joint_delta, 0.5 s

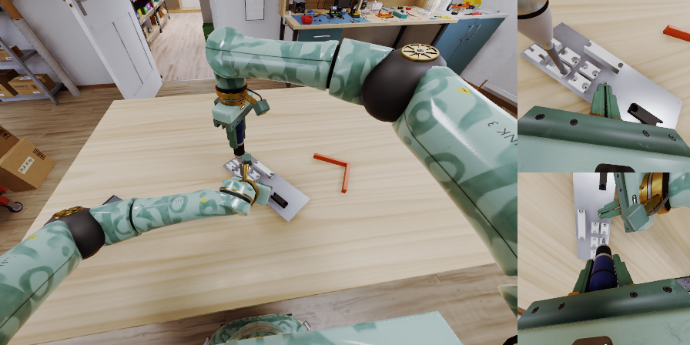R joints 107 3 -97 63 131 -105 35, 579 2 177, 1 0 -100, -84 55 -1, 33. L joints 66 16 -87 101 36 -78 -93, 525 -52 23, 63 -33 -70, -47 -88 0, 2. Torso joints 251. Base. Camera 178 -9 520, 62 -8 -78, -12 -99 0

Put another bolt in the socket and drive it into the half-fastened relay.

R494496499493496502495490 L499498498492500507497498 B500500500
